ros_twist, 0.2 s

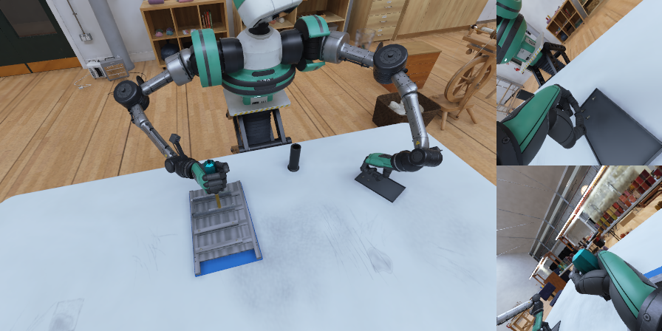R 495 -199 207, 19 98 6, 96 -20 19, 0, tips 36 64 103, 20 36 72, 5 35 72, -9 30 69, -20 28 68. L 489 300 31, -4 -12 -99, 97 22 -7, 0, tips 17 -37 106, 18 -57 108, 6 -44 74, -10 -40 66, -21 -39 59. Base. Camera 958 -240 694, -69 13 -71, 23 97 -5

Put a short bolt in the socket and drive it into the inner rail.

right_twist: {linear: {x: -0.001, y: 0.002, z: -0.002}, angular: {x: 0.00, y: 0.00, z: 0.00}}
right_gripper: {position: 0.000}
right_thumb: {thumb_x: 0.000, thumb_y: 0.000, thumb_z: 0.000}
right_index: {index_x: 0.000, index_y: 0.000, index_z: 0.000}
right_middle: {middle_x: 0.000, middle_y: 0.000, middle_z: 0.000}
right_ring: {ring_x: 0.000, ring_y: 0.000, ring_z: 0.000}
right_little: {little_x: 0.000, little_y: 0.000, little_z: 0.000}
left_twist: {linear: {x: 0.000, y: 0.000, z: 0.000}, angular: {x: 0.00, y: 0.00, z: 0.00}}
left_gripper: {position: 0.000}
left_thumb: {thumb_x: 0.000, thumb_y: 0.000, thumb_z: 0.000}
left_index: {index_x: 0.000, index_y: 0.000, index_z: 0.000}
left_middle: {middle_x: 0.000, middle_y: 0.000, middle_z: 0.000}
left_ring: {ring_x: 0.000, ring_y: 0.000, ring_z: 0.000}
left_little: {little_x: 0.000, little_y: 0.000, little_z: 0.000}
cmd_vel: {linear: {x: 0.000, y: 0.000}, angular: {z: 0.00}}
